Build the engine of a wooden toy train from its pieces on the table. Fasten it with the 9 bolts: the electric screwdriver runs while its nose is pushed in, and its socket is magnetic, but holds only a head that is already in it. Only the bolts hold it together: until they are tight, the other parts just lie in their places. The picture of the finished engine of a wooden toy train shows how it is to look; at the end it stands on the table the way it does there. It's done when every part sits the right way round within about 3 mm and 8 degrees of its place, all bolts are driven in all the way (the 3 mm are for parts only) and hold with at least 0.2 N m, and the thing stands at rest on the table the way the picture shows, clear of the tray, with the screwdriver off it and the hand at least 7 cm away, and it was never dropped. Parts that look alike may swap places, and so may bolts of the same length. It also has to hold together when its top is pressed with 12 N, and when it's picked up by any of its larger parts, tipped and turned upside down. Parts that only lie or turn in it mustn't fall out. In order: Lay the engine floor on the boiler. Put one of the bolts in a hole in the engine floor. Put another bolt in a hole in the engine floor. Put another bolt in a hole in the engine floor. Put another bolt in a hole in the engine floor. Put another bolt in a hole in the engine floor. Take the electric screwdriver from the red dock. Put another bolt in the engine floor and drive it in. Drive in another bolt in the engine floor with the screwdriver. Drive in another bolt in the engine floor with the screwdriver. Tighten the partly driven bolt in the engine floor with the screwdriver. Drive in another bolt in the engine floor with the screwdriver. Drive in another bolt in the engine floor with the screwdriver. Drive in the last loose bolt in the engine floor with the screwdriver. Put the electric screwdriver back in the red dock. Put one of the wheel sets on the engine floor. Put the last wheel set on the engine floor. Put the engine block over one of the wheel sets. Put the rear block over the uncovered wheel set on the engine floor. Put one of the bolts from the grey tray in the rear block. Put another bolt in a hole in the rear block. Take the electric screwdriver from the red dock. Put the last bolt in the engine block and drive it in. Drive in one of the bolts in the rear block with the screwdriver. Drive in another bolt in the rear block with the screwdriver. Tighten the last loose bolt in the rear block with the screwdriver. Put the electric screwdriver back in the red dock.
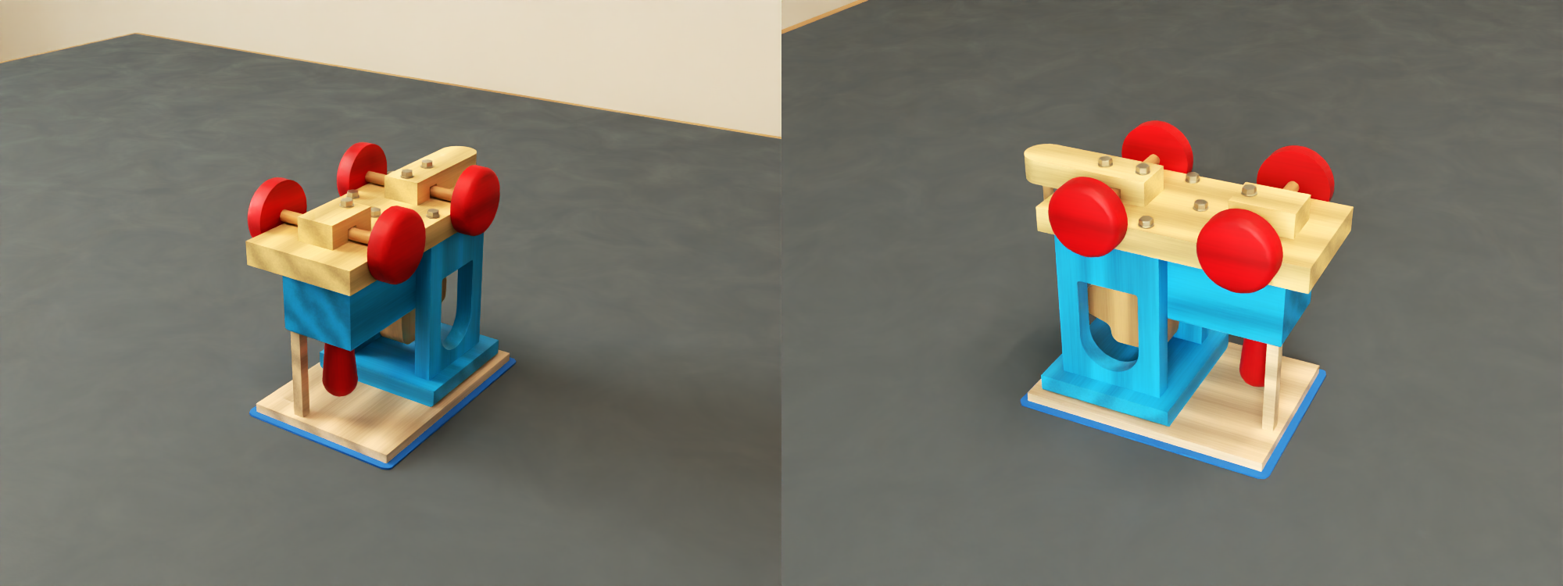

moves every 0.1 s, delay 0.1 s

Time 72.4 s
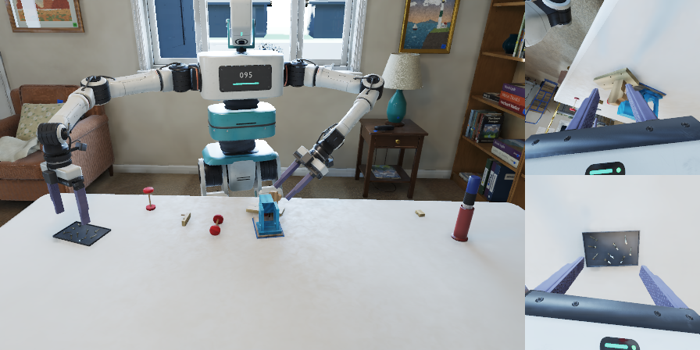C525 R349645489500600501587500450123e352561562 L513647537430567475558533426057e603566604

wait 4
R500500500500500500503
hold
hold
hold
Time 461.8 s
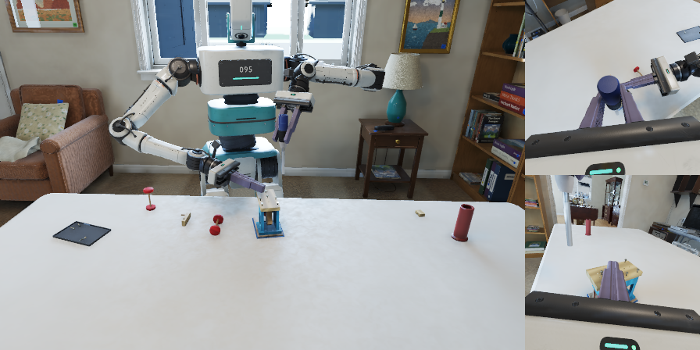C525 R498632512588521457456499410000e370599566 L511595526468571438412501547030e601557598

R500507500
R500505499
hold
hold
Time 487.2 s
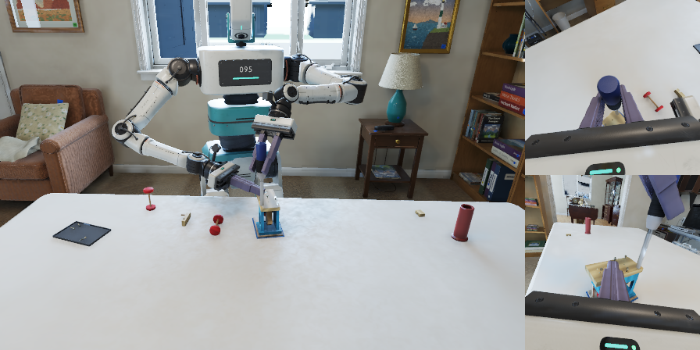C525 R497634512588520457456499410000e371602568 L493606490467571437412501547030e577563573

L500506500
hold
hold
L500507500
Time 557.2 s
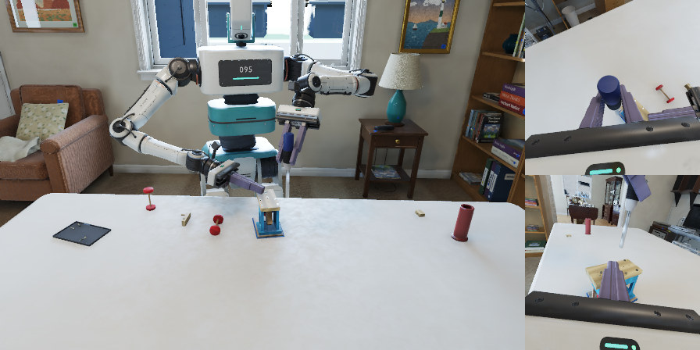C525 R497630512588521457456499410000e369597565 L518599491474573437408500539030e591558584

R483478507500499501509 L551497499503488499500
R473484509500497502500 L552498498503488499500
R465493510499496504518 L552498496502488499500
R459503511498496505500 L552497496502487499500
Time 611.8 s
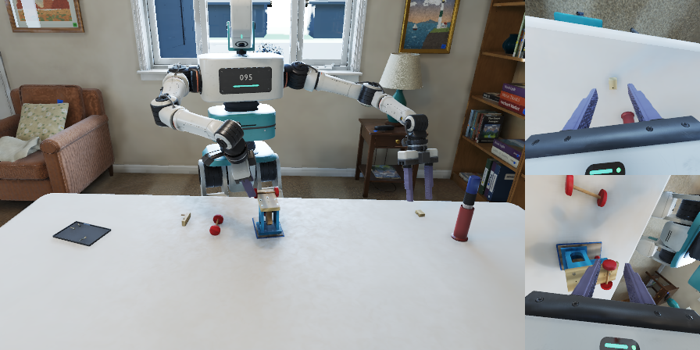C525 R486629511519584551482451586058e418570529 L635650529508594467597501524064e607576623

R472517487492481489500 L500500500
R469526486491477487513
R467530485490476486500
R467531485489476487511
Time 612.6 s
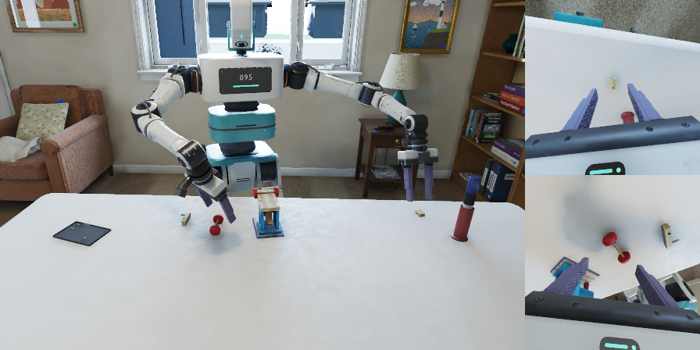C525 R460649499520589540422490561100e402578532 L635650529508594467597501524064e607576623

R494506497498495498500
hold
R500500499499500500500
hold
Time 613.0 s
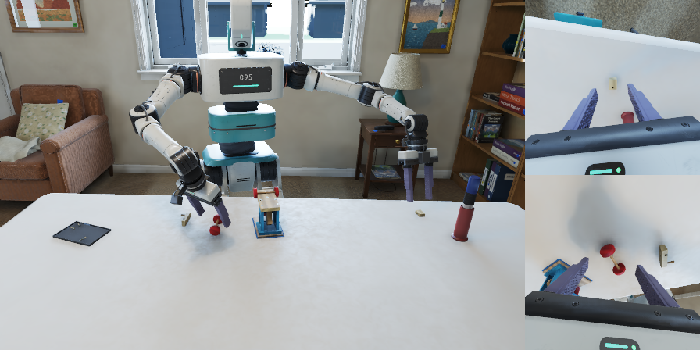C525 R458651498521589540417494556100e401579532 L635650529508594467597501524064e607576623

hold
R500500500
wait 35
R501500499499496499500
R501499497497490496500
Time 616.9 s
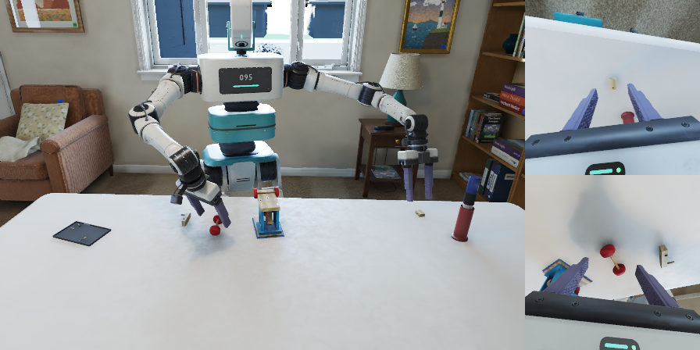C525 R458651498520590539417495555100e401579532 L635650529508594467597501524064e607576623

R503498493493480493500
R505498490490471490500
R506498488488464489500
R506498486487461488500
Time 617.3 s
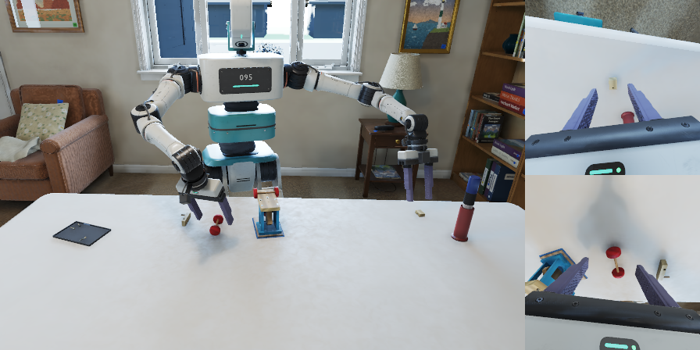C525 R460651494518592536403511523100e405578532 L635650529508594467597501524064e607576623

R506498486488459488500
R506497485488459489500
R507497485488459490500
R507497486488458491503
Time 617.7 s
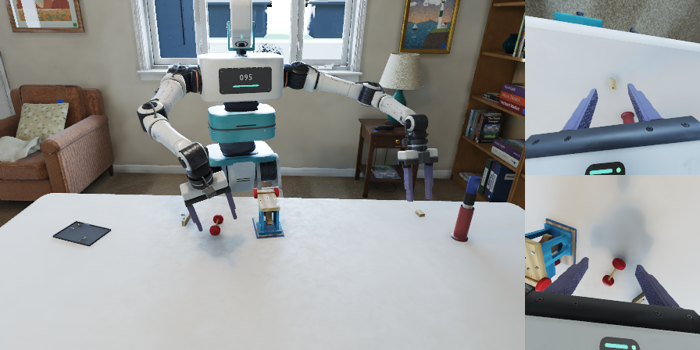C525 R463649488515595529412526460100e411576530 L635650529508594467597501524064e607576623

R506497487489458491500
R505497488490458492493
R503497494490457493500
R501497501490457494481
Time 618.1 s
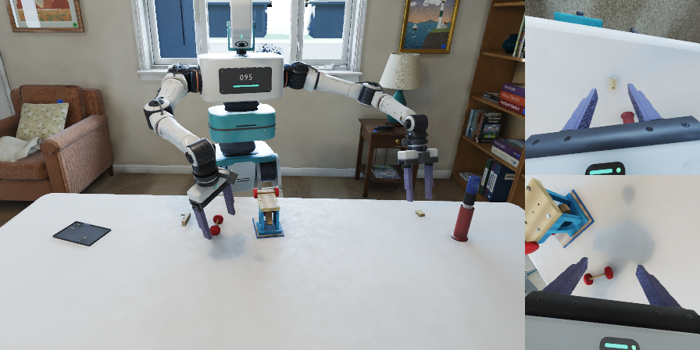C525 R465648483511597522459524412103e415574530 L635650529508594467597501524064e607576623

R498498508491457494500
R496498513491457495472
R495497517492457496500
R494496518493457497491
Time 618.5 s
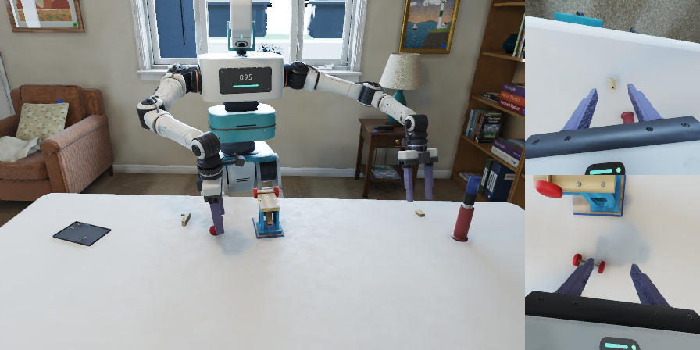C525 R464647487507599513524511404075e404574531 L635650529508594467597501524064e607576623

R494496517494457498500
R494497517494457499491
R494497517494456499500
R494497517495456500494
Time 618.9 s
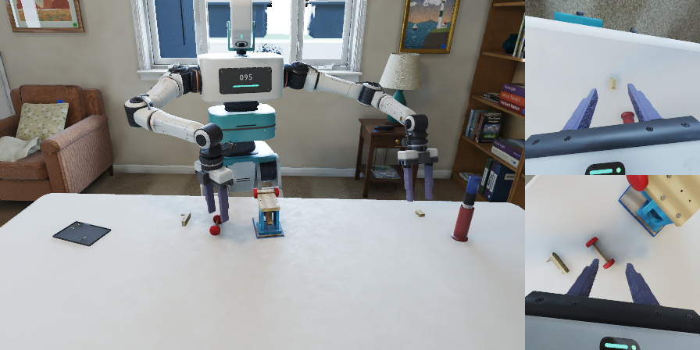C525 R461645495503600506579501439057e395572532 L635650529507594467597501524064e607576623

R495500515496461501500
R496504512496467502500
R497511508498478501500
R499517504500488500500
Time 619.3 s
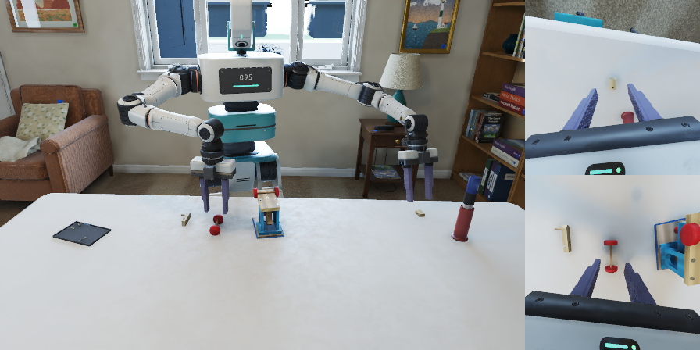C525 R459646501500600500599500490051e392572534 L635650529507594467597501524064e607576623

R500517502500495500500
R500513501500499501503
R500507501
R500503500
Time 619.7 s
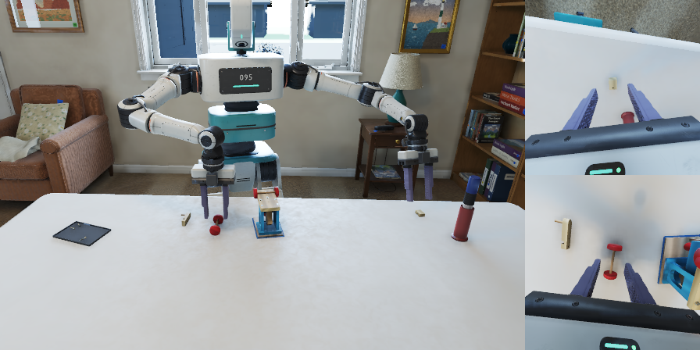C525 R459653502500600500600500497051e392575534 L635650529508594467597501524064e607576623

R500501500500500500496
R500500500
hold
R500499500500500500506
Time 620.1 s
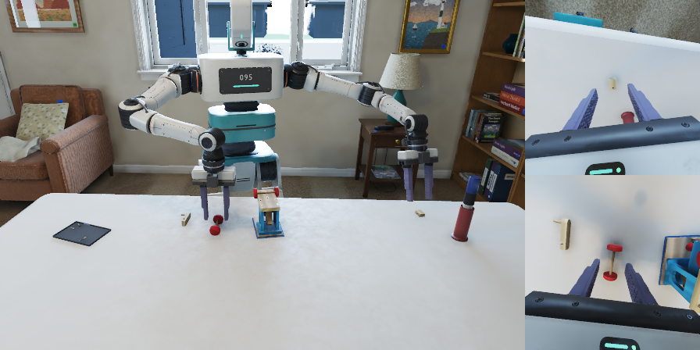C525 R459653502499600500600501497054e392575534 L635650529508594467597501524064e607576623

hold
R500500500
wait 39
R500500500500500500493
R500502500
R499504500500500499476
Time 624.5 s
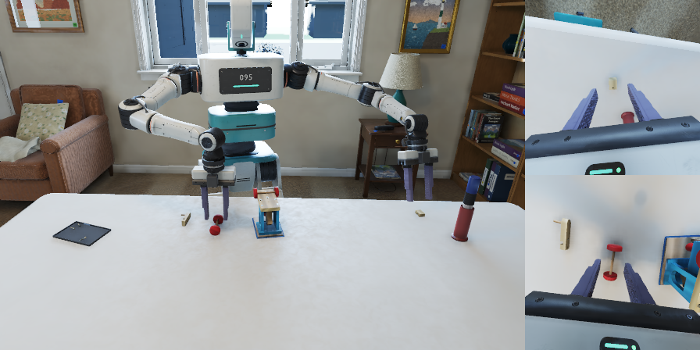C525 R459653502499600500600501497050e392575534 L635650529508594467597501524064e607576623

R499506500
R499508500500500500468
R500510500
R501511500
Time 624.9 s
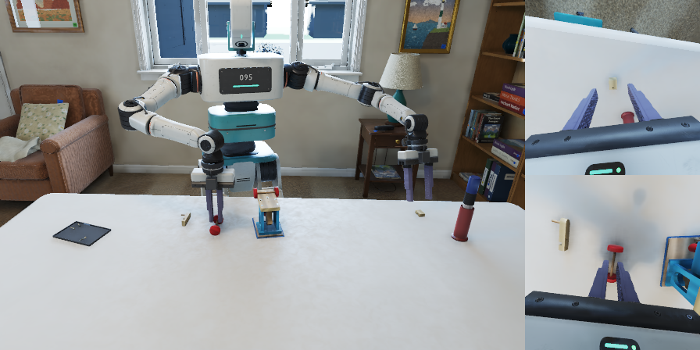C525 R458656502500600500600500497016e392576534 L635650529508594467597501524064e607576623

R501512500
R501512500
R503509500
R507505499500500500503
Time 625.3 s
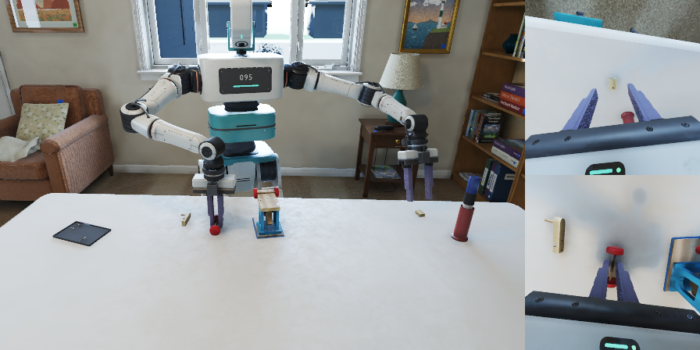C525 R459661502500600500600500497016e393578534 L635650529508594467597501524064e607576623

R510502499
R512500500
R513499501499500500495
R513499500
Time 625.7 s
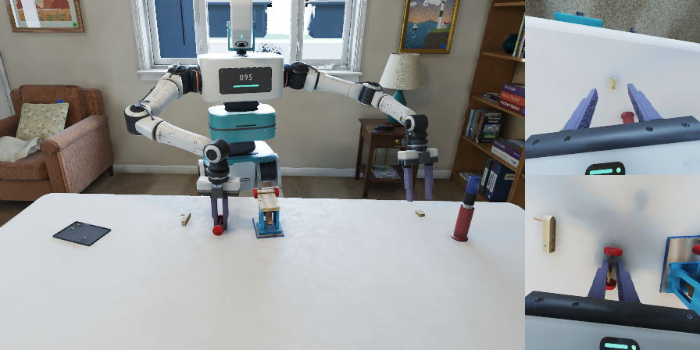C525 R464662502500600500600500497019e398579533 L635650529508594467597501524064e607576623

R512500499
R510501499500500500506
R507500499
R505500499
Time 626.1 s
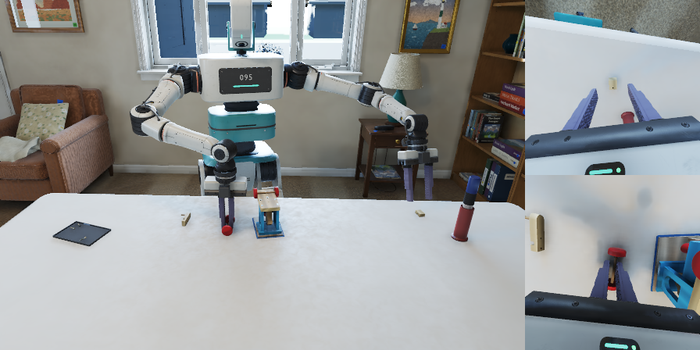C525 R468662502500600500600500497014e402580532 L635650529508594467597501524064e607576623

hold
hold
R501500500
R501500500500500500512
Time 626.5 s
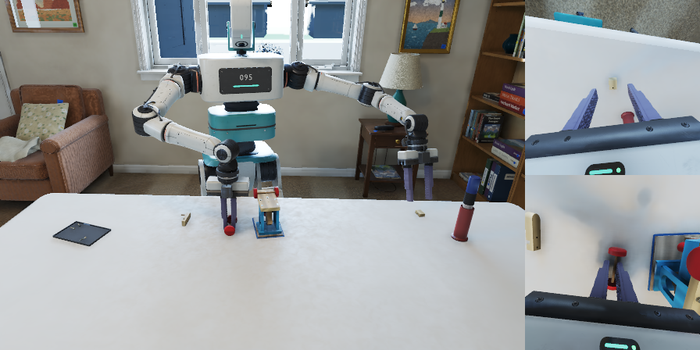C525 R469662502500600500600500497015e403580532 L635650529508594467597501524064e607576623

R500500500
hold
hold
R500500500500500500516
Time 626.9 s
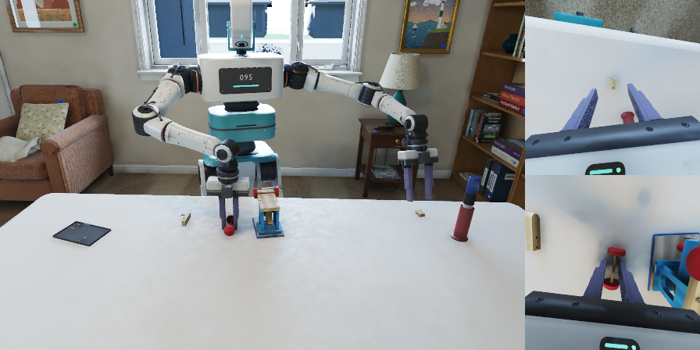C525 R469662502500600500600500497027e403580532 L635650529508594467597501524064e607576623

hold
hold
hold
R500500500500500500508
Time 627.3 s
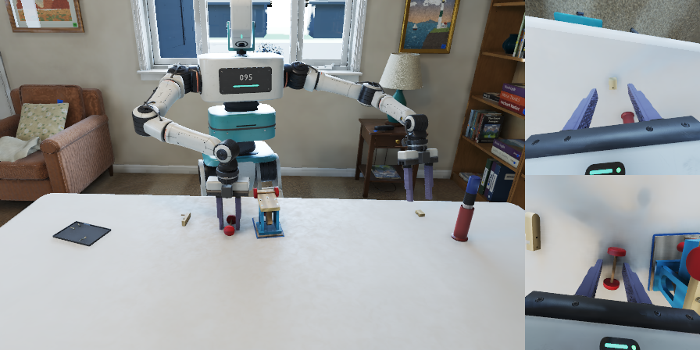C525 R469662502500600500600500497043e403580532 L635650529508594467597501524064e607576623

hold
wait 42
R500500498
R500499495
R500498491
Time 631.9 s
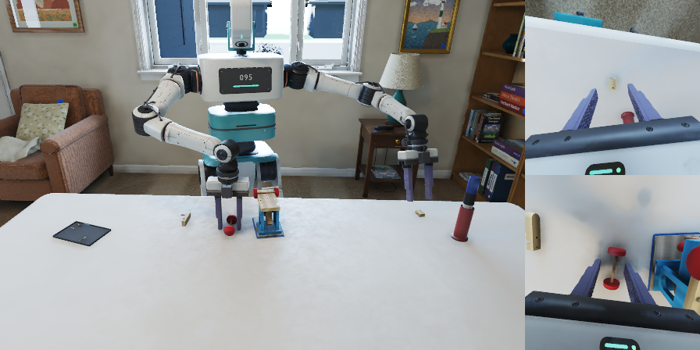C525 R469662501500600500600500497051e403580532 L635650529508594467597501524064e607576623

R500499486
R500499482
R500499482
R500499485
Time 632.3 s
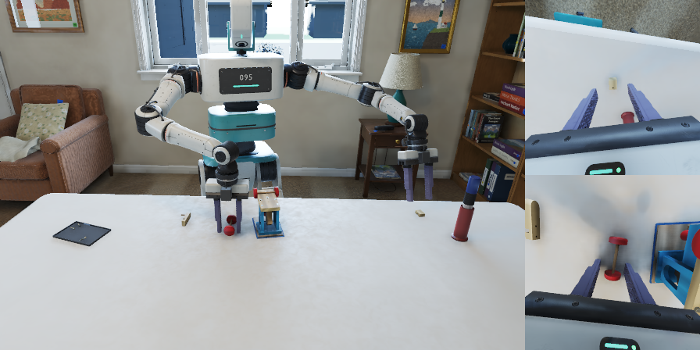C525 R469661494500600500600500497051e407579532 L635650529508594467597501524064e607576623

R500499489
R500499494
hold
R500500499
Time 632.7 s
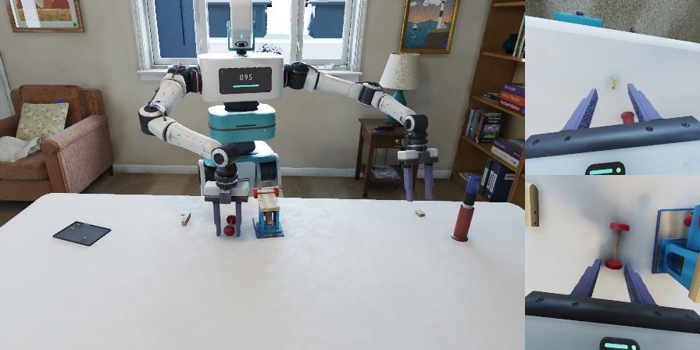C525 R469661491500600500600500497051e409579531 L635650529508594467597501524064e607576623

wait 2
R500500500500500500460
R500500500500500500460
R500500500500500500460
hold
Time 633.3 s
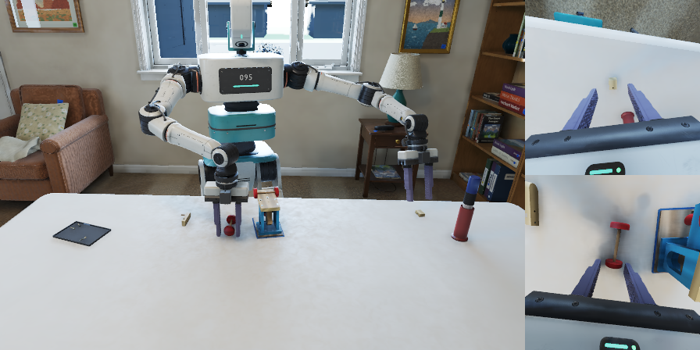C525 R469661490500600500600500497034e409579531 L635650529508594467597501524064e607576623

R500500501500500500490
R500500500500500500490
R500500500500500500490
hold
hold
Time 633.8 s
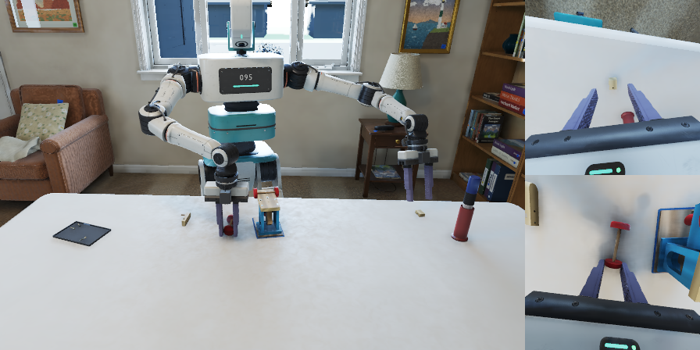C525 R469661491500600500600500497034e409579531 L635650529508594467597501524064e607576623

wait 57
R500499500
R500496500
R500489501
R500479501
R501469501
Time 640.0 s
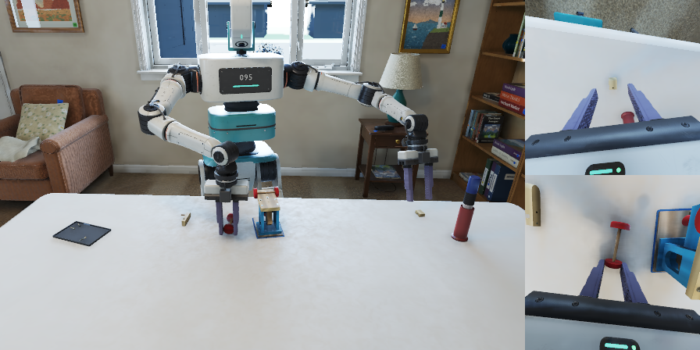C525 R469657491500600500600500497034e407576531 L635650529508594467597501524064e607576623

R503461502
R505455502
R507453502
R508456502501503501500
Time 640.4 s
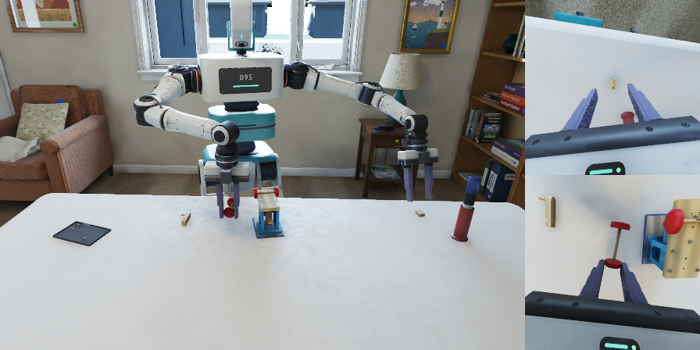C525 R471639491500600499600500497034e407568529 L635650529508594467597501524064e607576623

R510463504501509501500
R511474504501519502500
R513486504501529504500
R514494503500537505500
